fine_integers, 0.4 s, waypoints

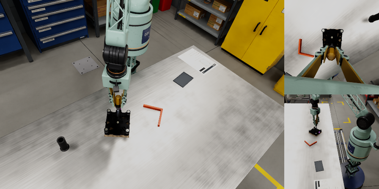R 326 -646 199, 0 3 -100, -91 -41 -1, 32. Base. Camera 684 -1148 1011, -26 59 -76, 86 51 9
32589,-64551,19861,-26177,16857,277,3198,0,0,0

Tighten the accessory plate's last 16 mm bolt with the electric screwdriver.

32531,-64458,19337,-26178,16869,270,0,1,2,0
